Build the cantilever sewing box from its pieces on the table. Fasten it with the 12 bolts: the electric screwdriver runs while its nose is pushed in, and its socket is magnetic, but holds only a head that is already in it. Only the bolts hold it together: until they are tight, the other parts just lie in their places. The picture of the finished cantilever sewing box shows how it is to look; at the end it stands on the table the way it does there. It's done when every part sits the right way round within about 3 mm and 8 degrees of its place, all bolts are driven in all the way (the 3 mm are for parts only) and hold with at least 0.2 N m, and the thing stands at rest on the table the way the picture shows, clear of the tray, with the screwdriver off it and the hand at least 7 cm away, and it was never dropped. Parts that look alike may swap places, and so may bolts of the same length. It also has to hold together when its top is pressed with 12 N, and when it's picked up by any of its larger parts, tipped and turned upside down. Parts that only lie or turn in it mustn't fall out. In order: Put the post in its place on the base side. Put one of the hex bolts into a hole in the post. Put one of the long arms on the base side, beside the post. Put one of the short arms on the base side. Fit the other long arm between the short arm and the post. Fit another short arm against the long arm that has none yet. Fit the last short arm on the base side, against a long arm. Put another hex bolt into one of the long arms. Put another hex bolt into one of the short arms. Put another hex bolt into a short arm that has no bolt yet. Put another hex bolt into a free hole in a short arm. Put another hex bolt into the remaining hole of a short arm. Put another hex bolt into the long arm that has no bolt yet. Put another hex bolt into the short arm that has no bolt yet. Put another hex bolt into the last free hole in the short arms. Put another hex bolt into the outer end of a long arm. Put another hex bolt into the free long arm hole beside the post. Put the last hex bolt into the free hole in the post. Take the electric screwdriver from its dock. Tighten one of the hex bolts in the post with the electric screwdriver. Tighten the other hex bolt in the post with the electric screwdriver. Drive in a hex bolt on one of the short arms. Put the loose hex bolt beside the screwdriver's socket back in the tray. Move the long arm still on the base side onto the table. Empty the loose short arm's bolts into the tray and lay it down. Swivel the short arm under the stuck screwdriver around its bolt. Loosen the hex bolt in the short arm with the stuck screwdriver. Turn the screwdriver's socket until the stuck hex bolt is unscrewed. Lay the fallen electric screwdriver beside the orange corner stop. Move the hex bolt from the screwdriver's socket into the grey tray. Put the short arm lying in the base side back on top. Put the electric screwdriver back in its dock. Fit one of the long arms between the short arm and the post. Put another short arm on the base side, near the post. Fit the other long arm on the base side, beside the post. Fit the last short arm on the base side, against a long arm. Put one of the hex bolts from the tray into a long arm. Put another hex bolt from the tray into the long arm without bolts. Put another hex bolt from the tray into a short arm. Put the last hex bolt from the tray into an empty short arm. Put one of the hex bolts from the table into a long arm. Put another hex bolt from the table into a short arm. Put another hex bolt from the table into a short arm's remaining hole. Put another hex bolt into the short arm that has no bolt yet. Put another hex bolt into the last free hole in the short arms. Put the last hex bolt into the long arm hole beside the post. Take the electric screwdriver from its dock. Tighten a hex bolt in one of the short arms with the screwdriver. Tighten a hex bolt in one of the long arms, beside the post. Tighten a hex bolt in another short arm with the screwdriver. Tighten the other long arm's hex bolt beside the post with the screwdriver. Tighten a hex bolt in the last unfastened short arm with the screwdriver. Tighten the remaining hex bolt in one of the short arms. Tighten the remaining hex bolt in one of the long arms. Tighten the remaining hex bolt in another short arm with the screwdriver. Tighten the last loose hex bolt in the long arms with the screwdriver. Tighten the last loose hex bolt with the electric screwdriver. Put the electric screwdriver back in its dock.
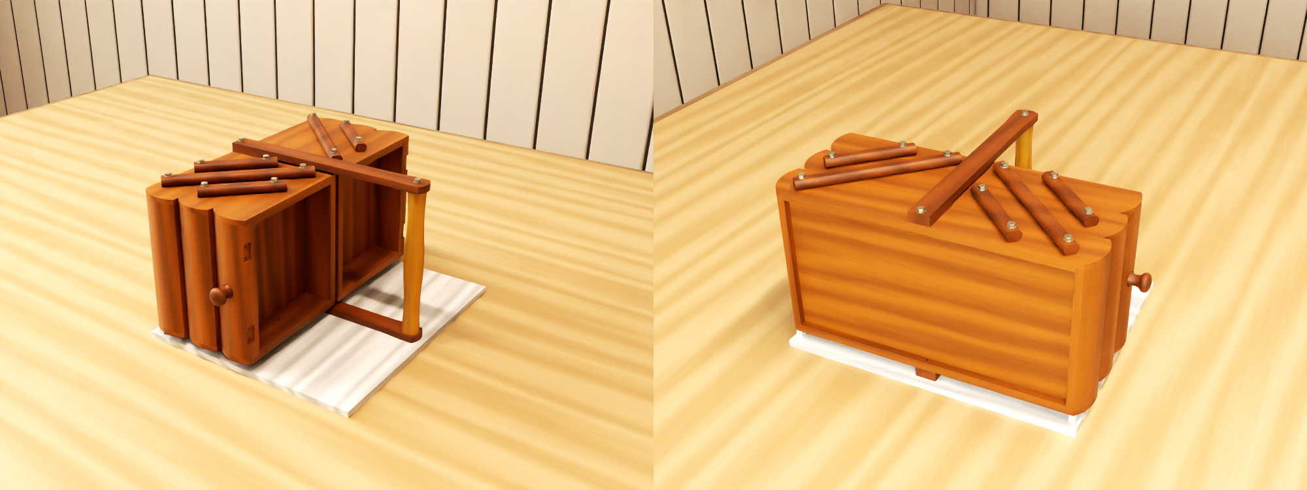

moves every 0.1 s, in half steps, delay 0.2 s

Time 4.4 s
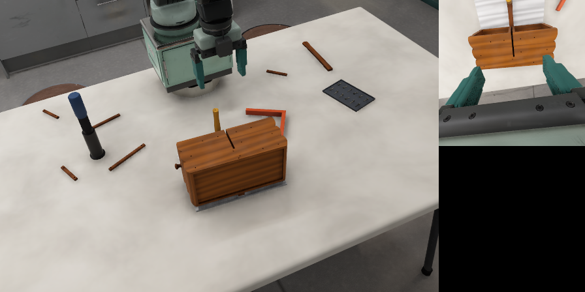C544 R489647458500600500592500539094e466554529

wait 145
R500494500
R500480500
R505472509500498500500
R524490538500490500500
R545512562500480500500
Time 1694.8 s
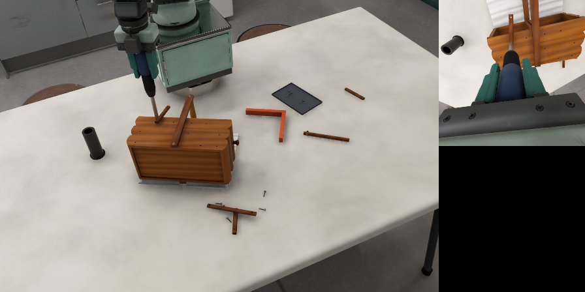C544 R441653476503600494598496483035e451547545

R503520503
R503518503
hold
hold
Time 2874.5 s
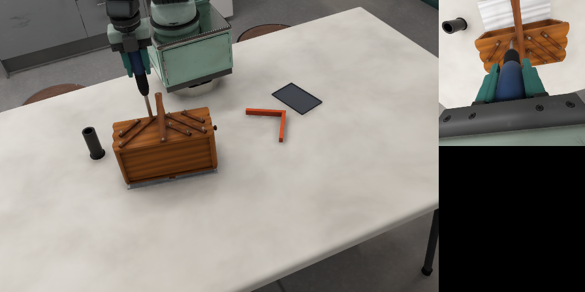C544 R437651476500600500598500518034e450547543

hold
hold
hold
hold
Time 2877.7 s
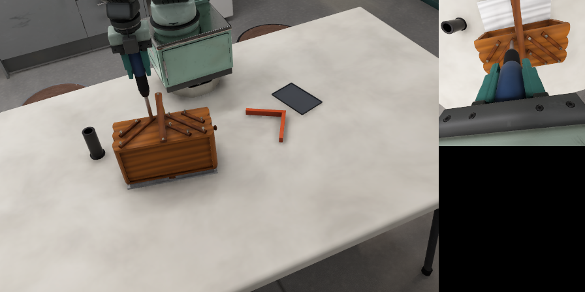C544 R437652476500600500598500519034e450547542

hold
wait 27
R499506501
R499502501
R500498500
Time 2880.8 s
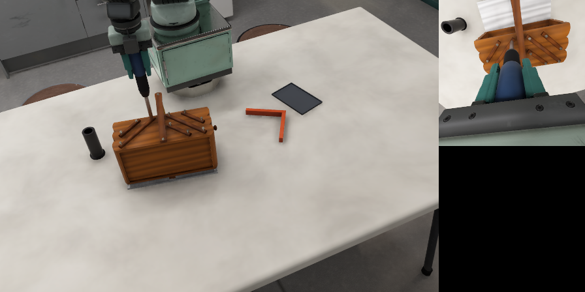C544 R437652476500600500598500518034e450547542

R500496500
R500494500
R500492500
R500488500
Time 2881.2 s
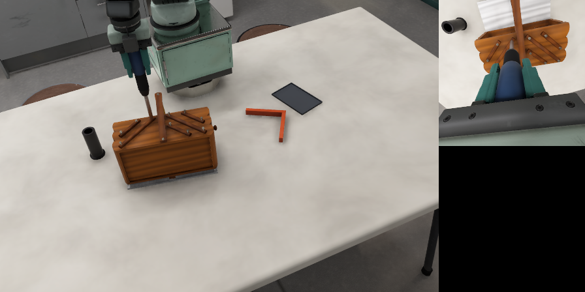C544 R437651476500600499598500518034e450547543

hold
hold
hold
hold
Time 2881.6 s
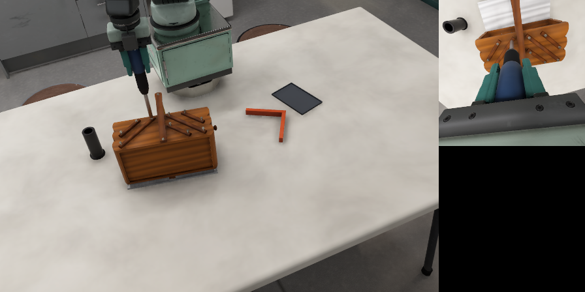C544 R437650476500600500598500518034e450547544

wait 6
R501492499
R503480497
R513478488500500497500
R531486468500500494500
R542496458500500492500
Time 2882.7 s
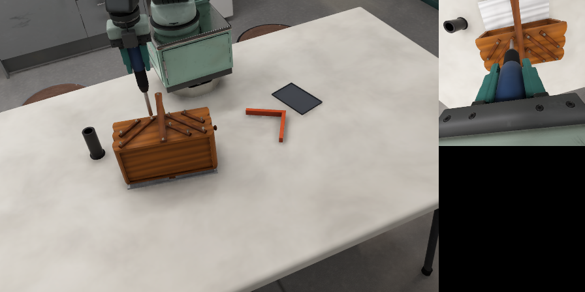C544 R438647475501600500598499518034e450547544

R544498459500500492500
R537502466499500493500
R523508478
R512508489500500497500
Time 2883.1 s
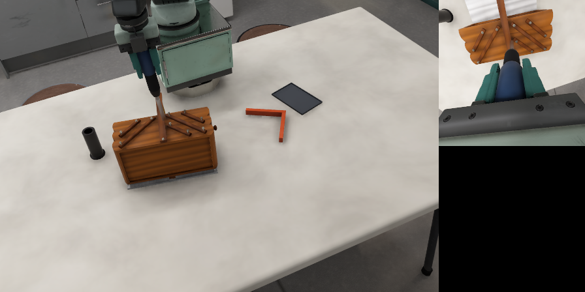C544 R447647466507600500598493518034e451549538

hold
hold
hold
hold
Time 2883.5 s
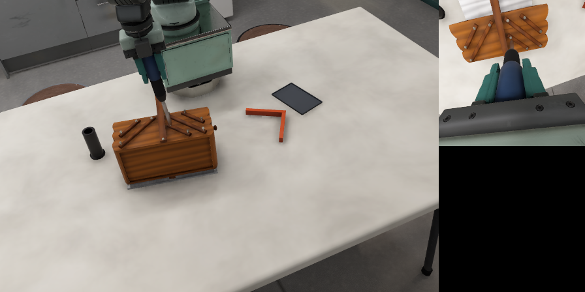C544 R449648465508600500598492518034e451550536

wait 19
R499498501
R497498506
R497500508
R498500510
R498500507
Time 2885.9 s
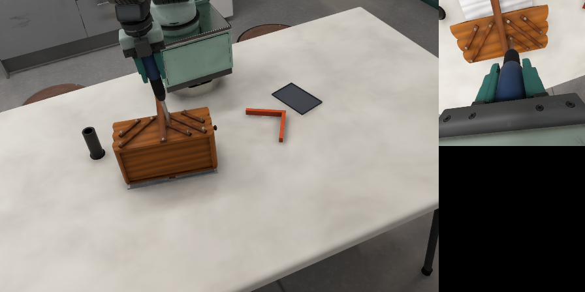C544 R448648466508600500598492518034e451549537

R498500504
hold
R500498503
hold
